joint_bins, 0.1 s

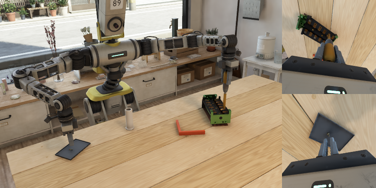R joints 61 81 -76 110 -98 76 134, 366 -385 48, 1 3 -100, -97 25 0, 10. L joints 102 48 -93 56 -86 99 92, 543 409 232, 1 -1 -100, 100 -10 1, 30. Torso joints 356. Base. Camera 1512 -602 760, -81 43 -40, 48 87 -5

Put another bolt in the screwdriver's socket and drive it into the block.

128 128 128 128 128 128 128 23 128 128 128 128 128 128 128 46 128 128 128 128
